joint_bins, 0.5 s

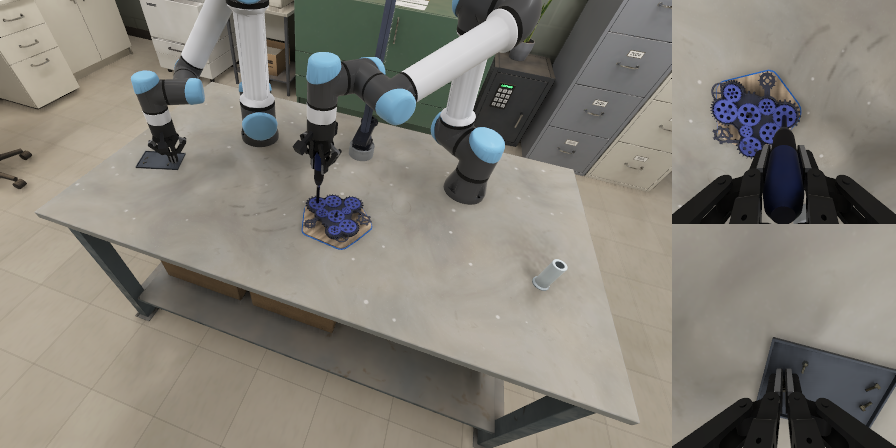R joints -58 -1 145 145 90 -93, 342 -624 28, 0 0 -100, 57 -82 0, 3. L joints 43 11 100 111 90 23, 371 -50 201, 0 0 -100, -34 -94 0, 30. Camera 1088 195 796, -65 -16 -75, -32 95 7

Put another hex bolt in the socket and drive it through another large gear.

128 128 128 128 128 126 0 128 128 128 129 128 128 60
